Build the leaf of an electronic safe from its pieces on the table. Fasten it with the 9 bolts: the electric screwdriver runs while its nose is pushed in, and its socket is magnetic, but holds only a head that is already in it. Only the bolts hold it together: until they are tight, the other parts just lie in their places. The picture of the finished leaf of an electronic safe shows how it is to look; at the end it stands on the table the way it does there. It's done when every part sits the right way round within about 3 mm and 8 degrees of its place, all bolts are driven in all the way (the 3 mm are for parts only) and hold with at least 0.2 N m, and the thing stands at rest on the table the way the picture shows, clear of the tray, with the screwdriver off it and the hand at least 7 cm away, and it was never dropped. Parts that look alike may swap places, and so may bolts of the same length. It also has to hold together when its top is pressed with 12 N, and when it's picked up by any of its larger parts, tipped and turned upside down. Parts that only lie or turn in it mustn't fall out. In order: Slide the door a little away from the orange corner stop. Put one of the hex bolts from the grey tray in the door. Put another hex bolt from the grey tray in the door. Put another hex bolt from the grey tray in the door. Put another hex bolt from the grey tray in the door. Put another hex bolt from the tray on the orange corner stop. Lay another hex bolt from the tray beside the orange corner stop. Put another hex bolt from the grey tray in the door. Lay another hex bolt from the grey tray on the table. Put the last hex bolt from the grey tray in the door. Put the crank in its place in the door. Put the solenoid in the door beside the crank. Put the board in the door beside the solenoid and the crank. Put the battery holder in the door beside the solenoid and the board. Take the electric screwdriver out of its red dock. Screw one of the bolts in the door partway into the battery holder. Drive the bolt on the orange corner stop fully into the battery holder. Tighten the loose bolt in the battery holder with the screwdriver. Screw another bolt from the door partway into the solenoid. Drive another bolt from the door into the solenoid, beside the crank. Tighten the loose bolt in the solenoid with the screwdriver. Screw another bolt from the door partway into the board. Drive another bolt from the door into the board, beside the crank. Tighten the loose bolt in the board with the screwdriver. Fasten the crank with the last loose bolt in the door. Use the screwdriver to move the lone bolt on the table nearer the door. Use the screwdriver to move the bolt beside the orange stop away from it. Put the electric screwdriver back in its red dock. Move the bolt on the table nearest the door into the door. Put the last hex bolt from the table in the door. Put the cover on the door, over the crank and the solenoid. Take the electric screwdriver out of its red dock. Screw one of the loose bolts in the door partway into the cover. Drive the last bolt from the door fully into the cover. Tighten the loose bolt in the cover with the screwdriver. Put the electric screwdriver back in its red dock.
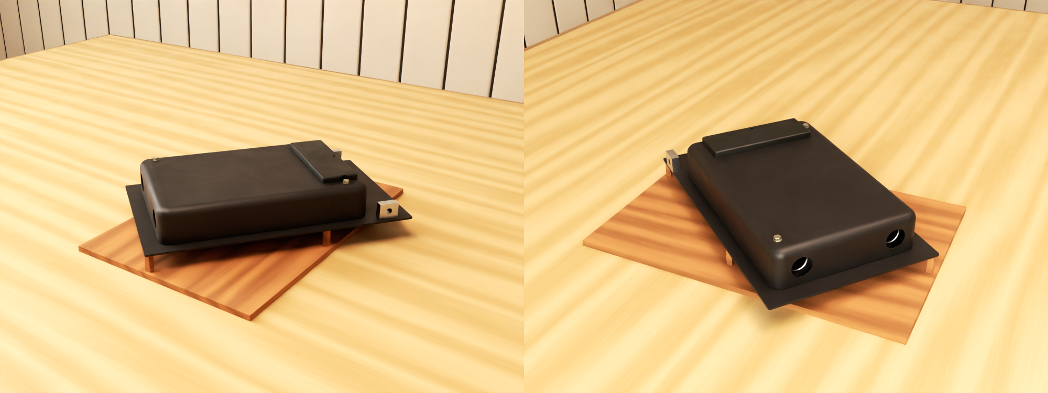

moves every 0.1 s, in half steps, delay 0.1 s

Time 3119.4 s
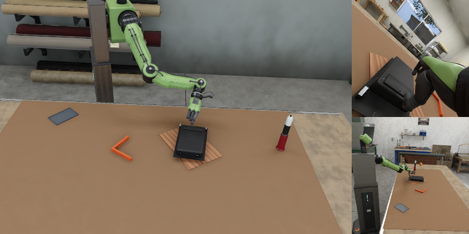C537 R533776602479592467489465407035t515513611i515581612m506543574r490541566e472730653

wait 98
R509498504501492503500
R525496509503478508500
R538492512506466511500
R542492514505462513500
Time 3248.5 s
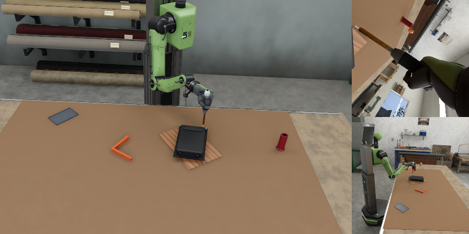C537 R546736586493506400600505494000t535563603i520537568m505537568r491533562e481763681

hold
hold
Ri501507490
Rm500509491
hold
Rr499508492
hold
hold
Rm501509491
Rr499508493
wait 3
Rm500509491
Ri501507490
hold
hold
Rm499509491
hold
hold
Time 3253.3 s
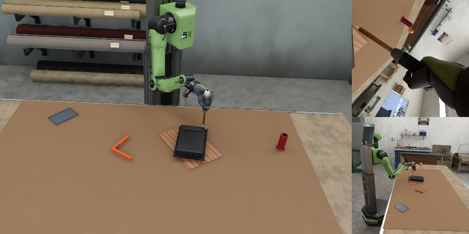C537 R546736586493506400600505494000t535563603i520537568m505537568r491533562e481763681

hold
hold
hold
Rm500509490
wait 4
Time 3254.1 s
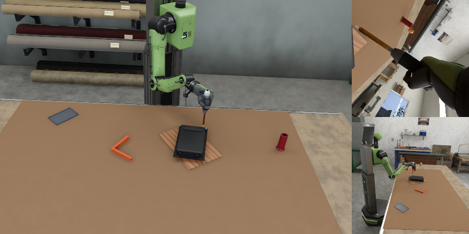C537 R546736586493506400600505494000t535563603i520537568m505536567r491533562e481763681

hold
hold
hold
Rm501510491r499508492
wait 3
Rr499508493
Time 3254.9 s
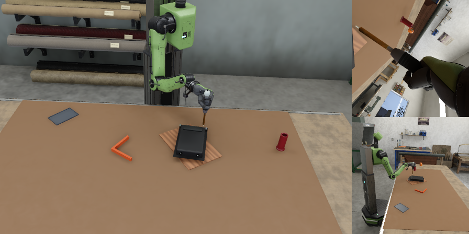C537 R546736586493506400600505494000t535563603i520537568m506537568r491533562e481763681

Rm500510491
hold
Ri501508491m499509491
hold
hold
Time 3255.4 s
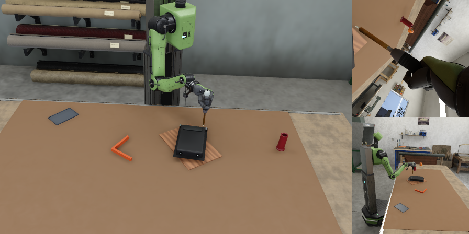C537 R546736586493506400600505494000t535563603i520538568m505537568r491533562e481763681

hold
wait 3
Ri501507490
hold
hold
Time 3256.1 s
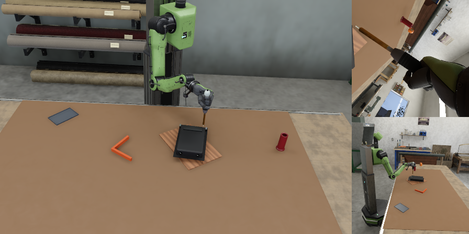C537 R546736586493506400600505494000t535563603i520538568m505537568r491533562e481763681

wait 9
Rm500509491
hold
hold
hold
hold
hold
hold
hold
hold
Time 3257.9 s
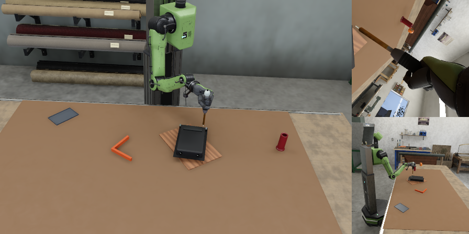C537 R546736586493506400600505494000t535563603i520537568m506537568r491533562e481763681

Rm501509491
hold
hold
Ri501507489
Rm500509491
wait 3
Rm499509491
hold
hold
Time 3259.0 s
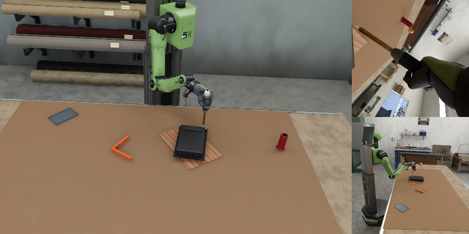C537 R546736586493506400600505494000t535563603i520537568m505537568r491533562e481763681

hold
hold
hold
hold
Ri501507490
hold
hold
hold
hold
Rm500509491
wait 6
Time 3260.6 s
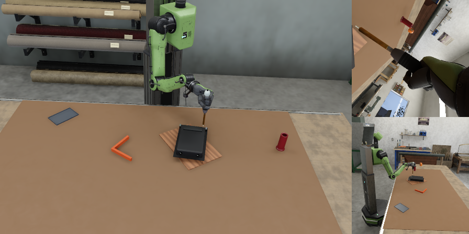C537 R546736586493506400600505494000t535563603i520537568m505537568r491533562e481763681

hold
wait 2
Rm501509491
hold
hold
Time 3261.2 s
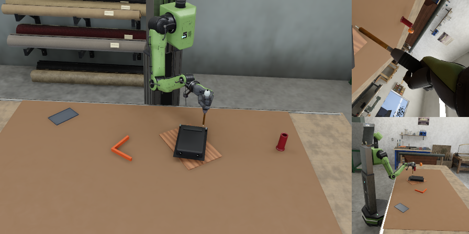C537 R546736586493506400600505494000t535563603i520537568m506537568r491533562e481763681

R501500502
R503506503
R505512504501498498500i500507490m500509491
R503514503
R501512504
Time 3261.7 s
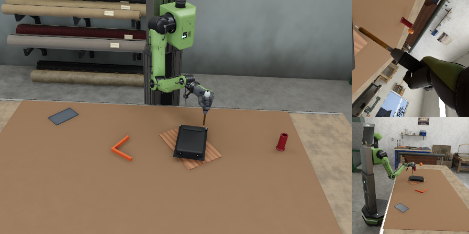C537 R547737586494506400600504494000t535563603i520537568m506537568r491533562e481763682

R501510504500498500500m499509491
R501508502
R501506502
hold
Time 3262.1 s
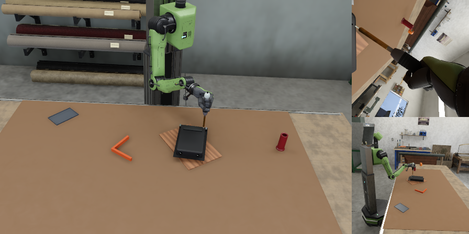C537 R547740586494506400600504495000t535563603i520537568m505537568r491533562e481763683

Ri501507490
hold
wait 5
Rm501509491
hold
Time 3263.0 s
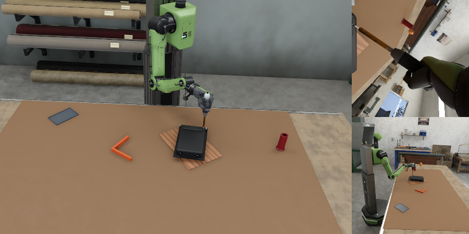C537 R547740586495506400600504495000t535563603i520537568m505537568r491533562e481763684

Ri501507490
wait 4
Rm499509490
Rr500508492
hold
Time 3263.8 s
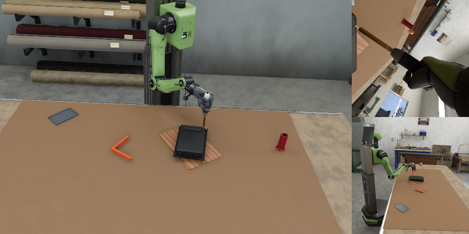C537 R547740586495506400600504495000t535563603i520537568m506537568r491533562e481763684

hold
hold
Rm500510491
Rr499508493
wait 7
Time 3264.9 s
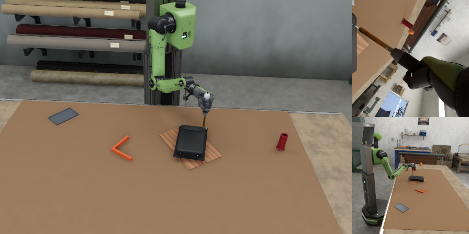C537 R547740586495506400600504495000t535563603i520537568m505537568r491533562e481763684

hold
hold
hold
hold
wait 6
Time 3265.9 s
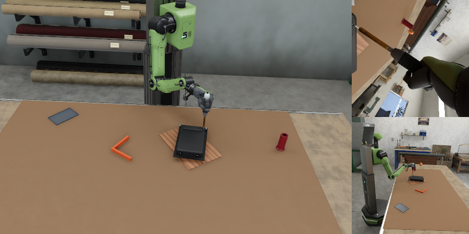C537 R547740586495506400600504495000t535563603i520537568m505537568r491533562e481763684

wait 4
Rm501510491
hold
hold
hold
Rr499508493
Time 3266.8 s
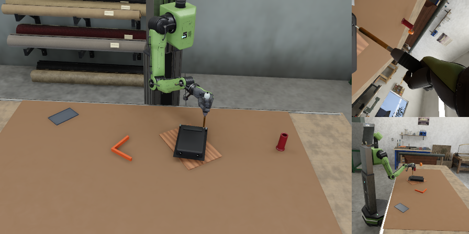C537 R547740586495506400600504495000t535563603i520537568m505537568r491533562e481763684

Rm500510491
hold
hold
Rm499509491
hold
hold
hold
Ri502507490
hold
hold
hold
hold
Ri501508490
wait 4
Ri500507490
Rm500509491
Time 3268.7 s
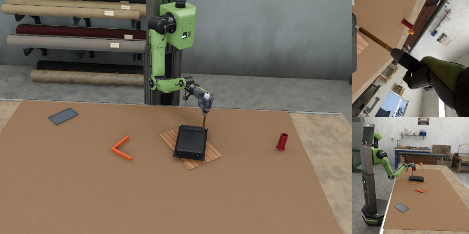C537 R547740586495506400600504495000t535563603i520537568m505537568r491533562e481763684

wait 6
Rm501509491
Ri501507490
hold
R500500500
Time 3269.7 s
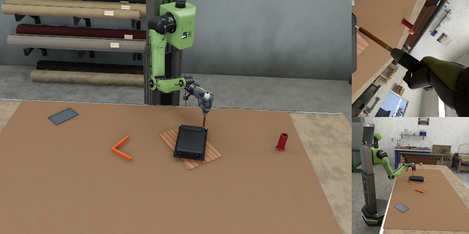C537 R547740586495506400600504495000t535563603i520537568m506537568r491533562e481763684

R501502498
R501504498
R500502500m500509490
hold
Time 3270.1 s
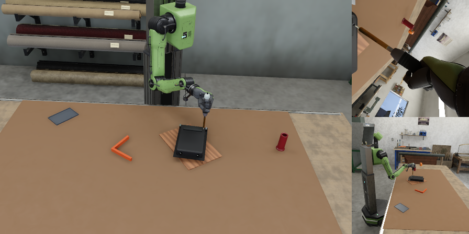C537 R547740586494506400600504495000t535563603i520537568m506537568r491533562e481763683

hold
Rm499509491
hold
hold
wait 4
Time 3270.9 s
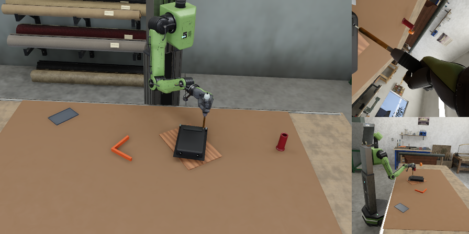C537 R547741586494506400600504495000t535563603i520537568m505537568r491533562e480763683

hold
hold
hold
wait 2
Rm500510491
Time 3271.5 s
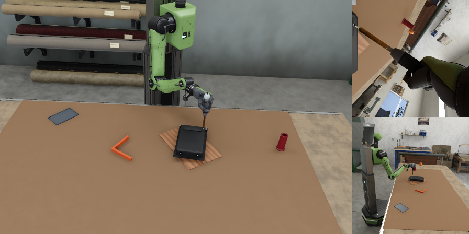C537 R547741586494506400600504495000t535563603i520537568m505537568r491533562e480763684

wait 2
R499502502
R499504502
hold
R501500502r500508492
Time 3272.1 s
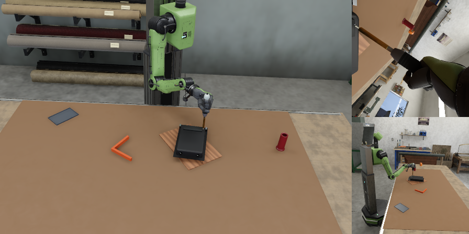C537 R547741586495506400600504495000t535563603i520537568m505537568r491533562e480763684

Rm501509491
R499500504
Ri501507490
R499502502
hold
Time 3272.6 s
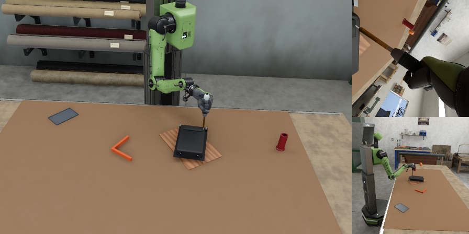C537 R546741586495506400600504495000t535563603i520537568m506537568r491533562e480764684

R504500501m500509491
R504500501r499508493
Rm499509491
R501500502
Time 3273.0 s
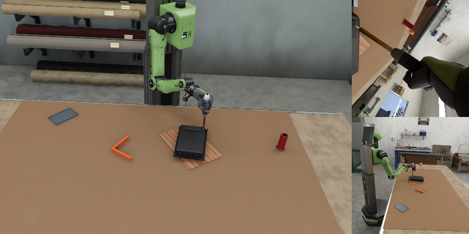C537 R547742586495506400600504495000t535563603i520537568m506537568r491533562e480764684

R499500502
hold
R499500502
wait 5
Rr499508493
hold
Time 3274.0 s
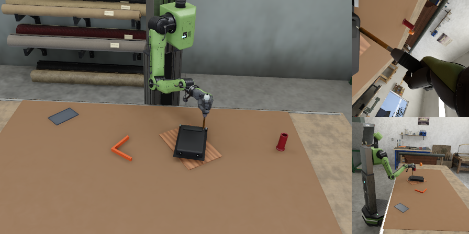C537 R547742586495506400600504495000t535563603i520537568m505537568r491533562e480764684

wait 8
R501500502m500509490
R502502501
hold
R502502501
hold
hold
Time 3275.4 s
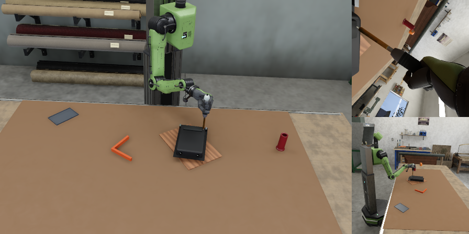C537 R547742586495506400600504495000t535563603i520537568m505536567r491533562e480764684

hold
hold
hold
Rm500510491
hold
hold
Rr499508492
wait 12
R500500500
hold
hold
hold
hold
R502498501500500500500
hold
hold
hold
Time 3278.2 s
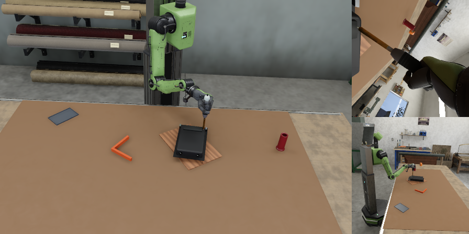C537 R547743586495506400600504495000t535563603i520537568m505537568r491534562e480764684

hold
hold
hold
hold
Rr500508493
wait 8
R500500500r499508492
hold
hold
hold
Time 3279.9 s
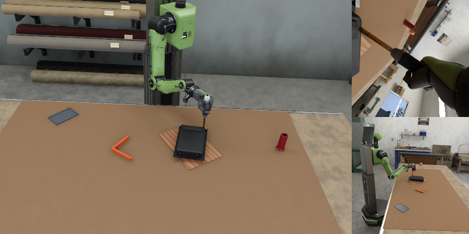C537 R547743585495506400600504495000t535563603i520537568m505537568r491534562e480764684

hold
R500500500
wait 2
R499500502
hold
R498500499
R501502498
R502502501
R502502501
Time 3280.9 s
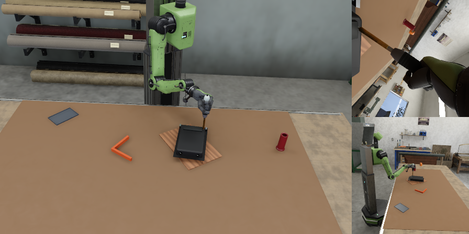C537 R547743586495506400600504495000t535563603i520537568m505537568r491533562e480764684

R499502498
R497504497
hold
R497504497
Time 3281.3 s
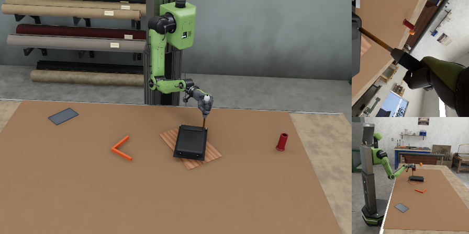C537 R547743586495506400600504495000t535563603i520537568m505537568r491533562e480764684

R497506495r499508493
hold
R497508497
R497508497
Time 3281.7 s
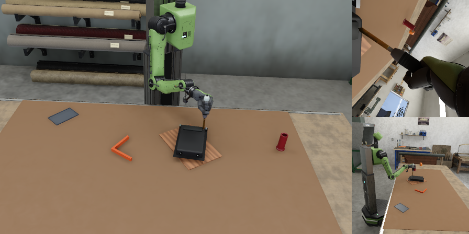C537 R547743585495506400600504495000t535563603i520537568m505537568r490533562e480764684

hold
R499508498
R499510498
hold
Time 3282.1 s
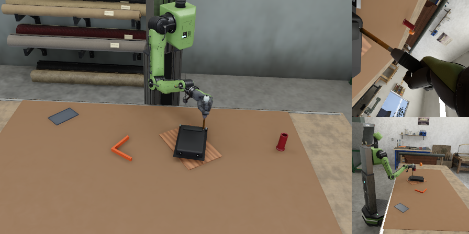C537 R546744585495506400600503495000t535563603i520537568m505537568r490533562e480764684

R499508498
hold
R499508498
hold
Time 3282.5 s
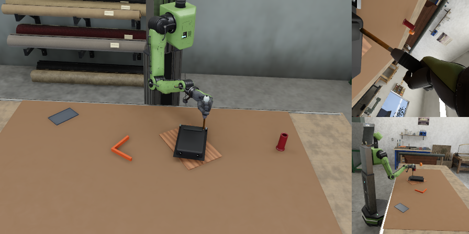C537 R546744585495507400600503495000t535563603i520537568m505537568r490533562e480764684

hold
hold
hold
R499508498
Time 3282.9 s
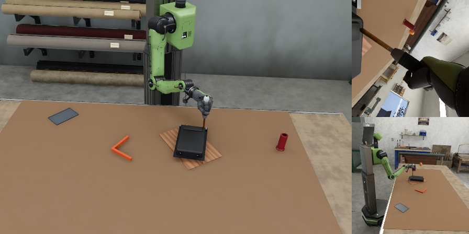C537 R546744585495507400600503495000t535563603i520537568m505537568r490533562e480764684

hold
hold
R499510498
Rm501509490
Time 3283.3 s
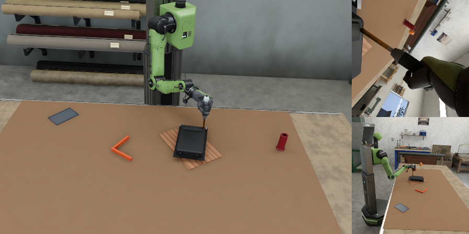C537 R546744585495507400600503495000t535563603i520537568m505537568r490533562e480764684

hold
hold
hold
hold
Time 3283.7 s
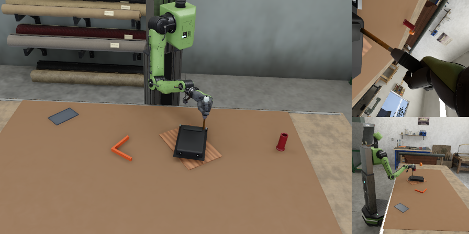C537 R546745585495507400600503495000t535563603i520537568m506536567r490533562e480764684

hold
Rm500509491
hold
hold
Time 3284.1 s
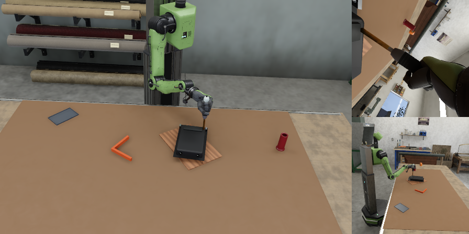C537 R546745585495507400600503495000t535563603i520537568m506537567r490533562e480764684

hold
Rm499510491
Rr500508492
hold
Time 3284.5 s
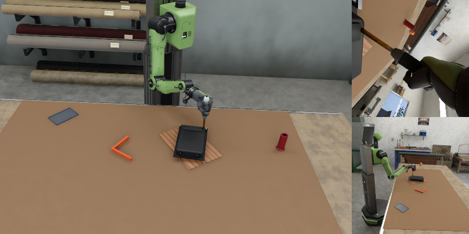C537 R546745585495507400600503495000t535563603i520537568m505537568r490533562e480764684

hold
hold
hold
hold
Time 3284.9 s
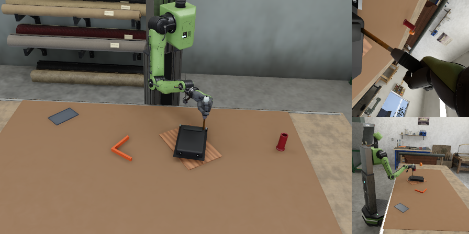C537 R546745585495507400600503495000t535563603i520537568m505537568r491533562e479764684

Rr499508493
Rm500509491
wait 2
R499504498
R500502500
R502498501
R503498503m501509491
R501496502
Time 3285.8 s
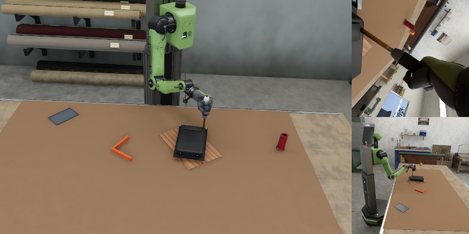C537 R547744585495507400600504495000t535563603i520537568m505537568r491533562e480764684

R499494502
R499492502
R501490504
hold
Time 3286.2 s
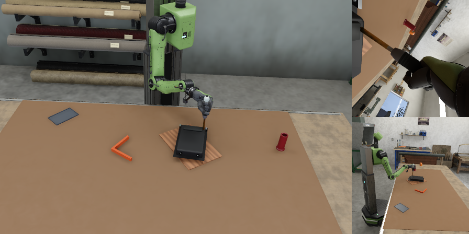C537 R547744585495506400600504495000t535563603i520537568m506537568r491533562e480764684

Rm499509491
hold
hold
Ri500507489
hold
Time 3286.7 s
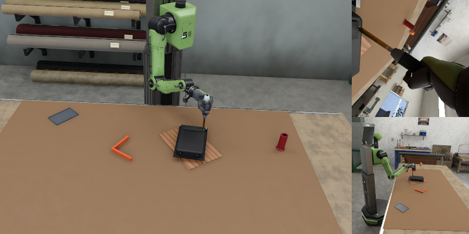C537 R547743586495505400600504495000t535563603i520537568m505537568r491533562e480764684

hold
hold
hold
hold
Ri501507490
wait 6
R501496502
R502490501m501509490
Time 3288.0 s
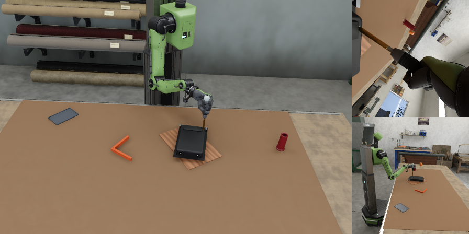C537 R547743586495505400600504495000t535563603i520537568m505537568r491533562e480764684

R500484500
R500484500502500501500
R500486500
R502490501
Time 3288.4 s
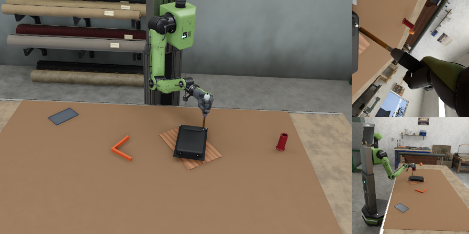C537 R547741585494506400600505495000t535563603i520537568m506536567r491533562e480763683

hold
Rm500510491
hold
Ri501507490
hold
Rm499509491
hold
hold
hold
hold
hold
hold
hold
hold
hold
hold
Rm500510491
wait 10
Rm501510491
hold
hold
hold
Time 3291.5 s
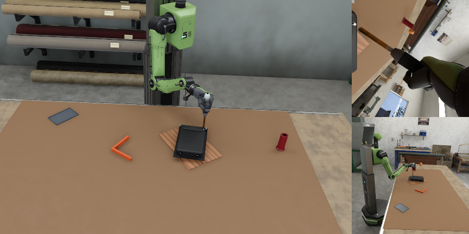C537 R547740585494506400600505494000t535563603i520537568m506537568r491533562e481763683

hold
Rm500509491
hold
hold
Rm499509491
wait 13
Rm500509491
hold
hold
hold
hold
hold
hold
hold
Rm501509491
hold
hold
hold
hold
Rm500509491
hold
hold
Rm499509491
Ri501508491
hold
hold
hold
hold
R499496502i501507490
R499484502e499486502
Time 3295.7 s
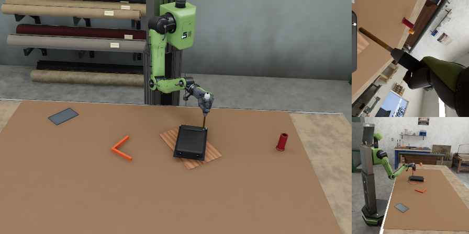C537 R547740585494506400600505494000t535563603i520538568m505537568r491534562e481763683

R501468502e499468502
R501452502e501454502
R501446502502500501500e499446502
R499436502e500438500
